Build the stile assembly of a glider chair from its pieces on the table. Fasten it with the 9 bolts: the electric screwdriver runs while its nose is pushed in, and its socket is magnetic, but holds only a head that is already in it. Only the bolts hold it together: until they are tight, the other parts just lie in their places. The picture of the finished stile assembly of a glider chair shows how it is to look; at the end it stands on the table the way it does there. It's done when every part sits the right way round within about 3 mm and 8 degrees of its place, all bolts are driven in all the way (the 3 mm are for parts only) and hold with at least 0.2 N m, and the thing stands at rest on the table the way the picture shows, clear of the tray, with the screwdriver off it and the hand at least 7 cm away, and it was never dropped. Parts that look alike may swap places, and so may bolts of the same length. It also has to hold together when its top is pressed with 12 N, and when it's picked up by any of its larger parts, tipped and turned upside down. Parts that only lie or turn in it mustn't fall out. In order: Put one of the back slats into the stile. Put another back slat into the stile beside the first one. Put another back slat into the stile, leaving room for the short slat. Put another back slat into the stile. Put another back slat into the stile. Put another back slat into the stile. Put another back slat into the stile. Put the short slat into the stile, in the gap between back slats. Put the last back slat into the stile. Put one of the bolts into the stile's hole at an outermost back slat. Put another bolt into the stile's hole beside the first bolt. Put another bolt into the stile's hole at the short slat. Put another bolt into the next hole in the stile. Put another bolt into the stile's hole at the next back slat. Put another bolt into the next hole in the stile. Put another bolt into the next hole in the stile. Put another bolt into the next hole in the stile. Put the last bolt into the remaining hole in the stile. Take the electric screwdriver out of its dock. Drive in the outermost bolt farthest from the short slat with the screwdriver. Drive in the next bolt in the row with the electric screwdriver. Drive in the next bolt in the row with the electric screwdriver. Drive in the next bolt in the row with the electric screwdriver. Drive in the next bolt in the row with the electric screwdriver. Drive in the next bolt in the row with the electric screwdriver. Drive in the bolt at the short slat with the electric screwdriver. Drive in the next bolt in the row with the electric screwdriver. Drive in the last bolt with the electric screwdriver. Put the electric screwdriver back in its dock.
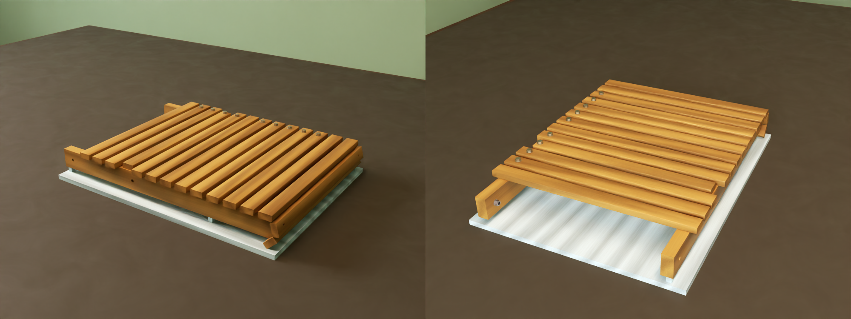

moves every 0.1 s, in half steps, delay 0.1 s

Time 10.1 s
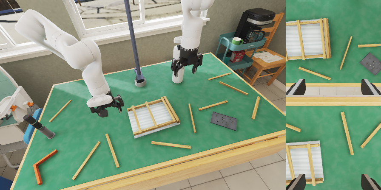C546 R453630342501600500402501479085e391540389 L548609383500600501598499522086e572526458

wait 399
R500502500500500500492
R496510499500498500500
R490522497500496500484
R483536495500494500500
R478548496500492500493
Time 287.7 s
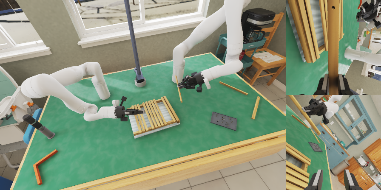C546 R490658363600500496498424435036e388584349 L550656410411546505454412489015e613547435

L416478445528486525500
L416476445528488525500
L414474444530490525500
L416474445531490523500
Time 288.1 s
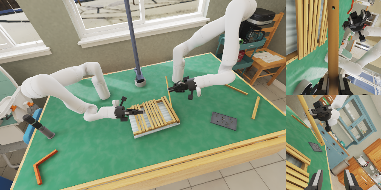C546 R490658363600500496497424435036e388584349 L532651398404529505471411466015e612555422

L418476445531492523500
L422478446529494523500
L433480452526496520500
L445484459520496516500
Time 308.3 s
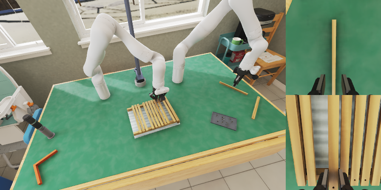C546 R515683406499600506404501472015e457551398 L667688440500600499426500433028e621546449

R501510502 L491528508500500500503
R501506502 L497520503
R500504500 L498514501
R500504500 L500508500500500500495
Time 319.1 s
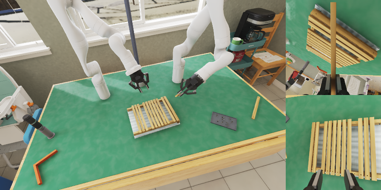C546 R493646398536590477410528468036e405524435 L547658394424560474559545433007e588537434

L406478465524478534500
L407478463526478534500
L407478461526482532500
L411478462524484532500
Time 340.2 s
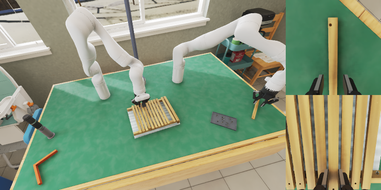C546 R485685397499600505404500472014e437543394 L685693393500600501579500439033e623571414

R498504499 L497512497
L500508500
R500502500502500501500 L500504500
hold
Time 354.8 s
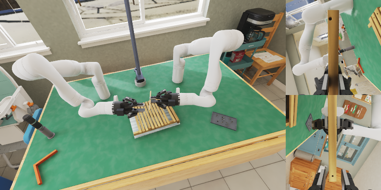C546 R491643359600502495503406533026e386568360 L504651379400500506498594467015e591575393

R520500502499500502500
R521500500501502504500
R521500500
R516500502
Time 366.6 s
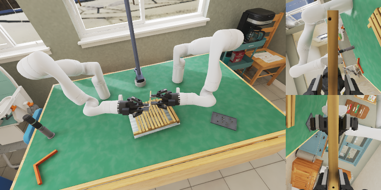C546 R498643360600504495505406533015e392566359 L505651379400501506499594467038e591574393

R492502500502500501500 L530500498498500499500
R491502504505500504500 L539502494492500498497
R493506509515500506500 L550504493483502493500
R496510513524502511500 L558508494474504490496
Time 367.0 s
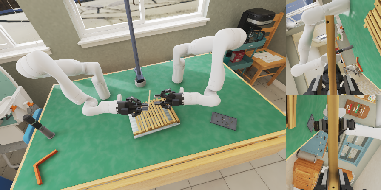C546 R496644360600505495507405530015e391566360 L511651379400502506500593464034e594574394

R503514520535504516500 L564514495463506485500
R508516523545506519500e511458534 L562518495454508481500
R513520527548508522500e493464533 L558518494450510477500
R514524525549510524500e477472531 L552520492448512477496
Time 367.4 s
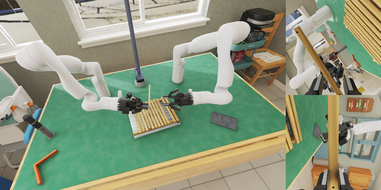C546 R497647364598518495518402502015e393559365 L524654378402516508508578438034e599570399

R514524525551512525500e471474529 L550522491446514476500
R512522524551514525500e472480525 L552520492446516478500
R511520526549516524500e473484521 L552520492448518479500
R511520526547518524500e484486518 L550522493452522478500
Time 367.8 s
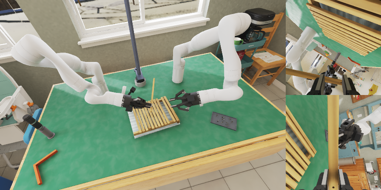C546 R500652369593536496532412465015e388555370 L536658376406534508510547412030e600563405

R513518527547520524500 L548522493452524478496
R515520527549524524500e524472526 L552522492450526477500
R516520530549526526500 L557520491449530475500
R516524532550530529500 L559520490447536474500
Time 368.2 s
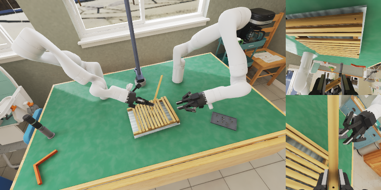C546 R503656375585552497536437431015e388551374 L546663374414551509497512401026e600559409

R517524534550534529500 L561522490448540473496
R519526535548538528500 L561522490449542473500
R519524535546542530500 L562522488451544474500
R517524534545544532500 L563524489455548475500
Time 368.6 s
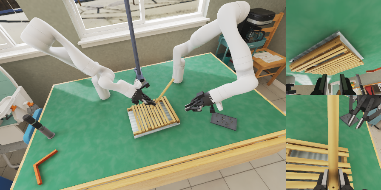C546 R507662382572569499524473407015e398545380 L559667372428569509468478408022e599555414

R516522532541546530500 L563522489458550473497
R516522532539546532500 L563522489460552474500
R516522532535548531500 L561522490463554475500
R516520530531550530500 L559524492468554474500
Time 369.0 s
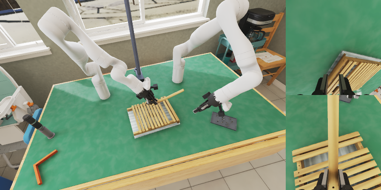C546 R510667389555583501493506400015e414540389 L573672370445583509433462437019e599552416

R515520529527548529500e584486561 L554522493472552475500
R515518527521546527500 L550520493477550477496
R514518525518542524500 L545518494481546480500
R514516523516540523500 L541516493483544481500
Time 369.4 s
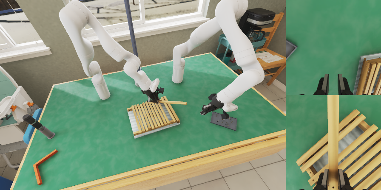C546 R514671395538592502457519412015e431537401 L584676368463592509409466474015e598551417

R513516520515538521500 L541516493485542481500
R512516522510538522500 L541514493488542482500
R509516521509538521500 L543516496490542483496
R510516522509540521500 L543518494491544481500
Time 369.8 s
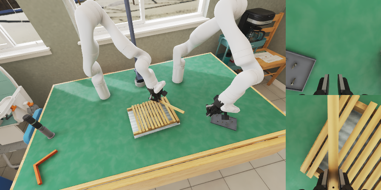C546 R516675399524597503431519430015e443539408 L593679367478597508403477507011e596550417

R510518522508542523500 L545518494491546481500
R514518523508540523500 L546516492493548481500
R512516522506538523500 L545516494495546480500
R509514519503536520500e543526504 L538514492497544482500
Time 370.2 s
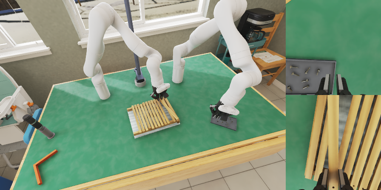C546 R518678404508600504411509455015e455543413 L603683366493599508409491541011e596551416

R508510515502526513500 L531512494498534485500
R507508510502518509500 L521508498499524489500
R503504505 L511504499500514494500
R501502502499502502500
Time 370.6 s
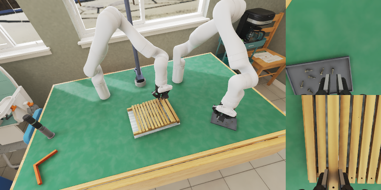C546 R520680407500600505404501471015e462548414 L608685365504600507420499560011e594552414

R500500500
R500500500500500500500
hold
hold
hold
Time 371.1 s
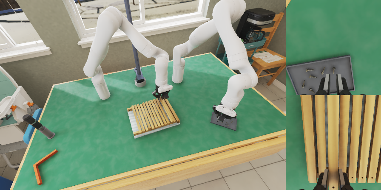C546 R520680407499600504404501471015e463548414 L609685365505600507421500561011e594552414

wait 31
Re498502491
R499504502
R499506502e500506485
R499508502
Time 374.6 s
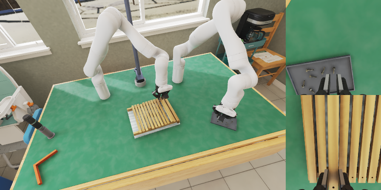C546 R520680407499600504404501471015e462548413 L609685365505600507421500561011e594552414

R501510502e501508484
R501514504502500501500
R499514504
R501510502e500506485
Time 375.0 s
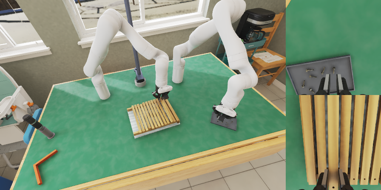C546 R520683408499600505404500471015e463550410 L609685365505600507421500561011e594552414

R501508504
R499508502e499506483
R500508500
R501506498
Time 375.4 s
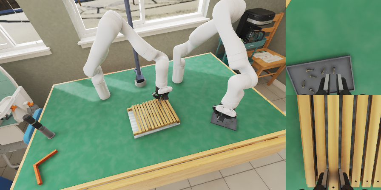C546 R520684409499600505404501471015e463551407 L609685365505600507421500561011e594552414

R500504500e498506485
hold
hold
R500502500
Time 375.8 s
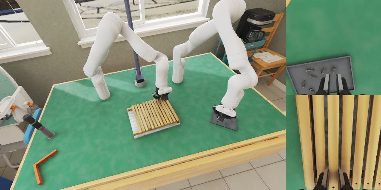C546 R520685408499600505404501471015e463552405 L609685365505600507421500561011e594552414

R500502500502502501500
hold
hold
hold
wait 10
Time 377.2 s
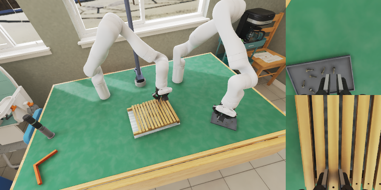C546 R520686408499600506404501472015e463553404 L609685365505600507421500561011e594552414

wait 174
R500500500500500500514
R500500500500500500505 L500504500
R500498500e496500493 L500510500500502500500
R500492500 L499518502500504500500
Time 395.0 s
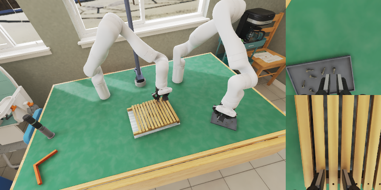C546 R520686408499600506404501472022e463553404 L609686365505600507421500561011e594552414

R498488499501502498506e487496488 L498524501500504500500
R492480500501506496500e471488484 L498526501500504500500
R480474496502514492510e455480477 L498528499500506500500
R466468495504522487500e429468471 L500526500
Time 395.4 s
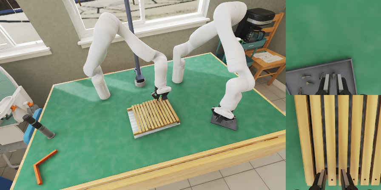C546 R519683408501600506403503475030e460552402 L608691365505600507423499564011e595554412

R451466490507532483506e405462467 L498524501498504499500
R437466488510542478500e382456468 L500516500
R426466489513548475505 L500512500
R424472491518548474500 L502508501
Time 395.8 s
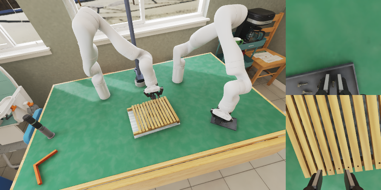C546 R508676406516598509401516501042e442544396 L608695365505600506424500566011e595556410

R429476492520546474500 L500506500
R436482490519542478506 L500504500
R445482490518536480500
R448484492518532482500 L500504500
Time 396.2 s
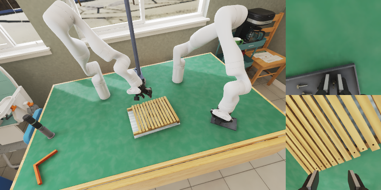C546 R494671405536593511411530534048e417536396 L608696365505600506424500565011e596557410

R450486492519530483500
R452486493519528483506
R450484492521528483500
R450484492523528484500
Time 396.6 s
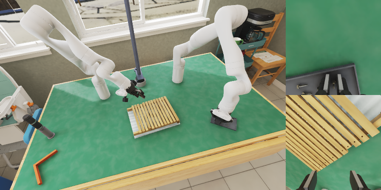C546 R483667403550586513425535556054e396537392 L608696365505600506424500566011e596557410

R450484492523530484505
R446482491526530482500
R443480490531530480500e335582486
R439480489533530478503e323600500
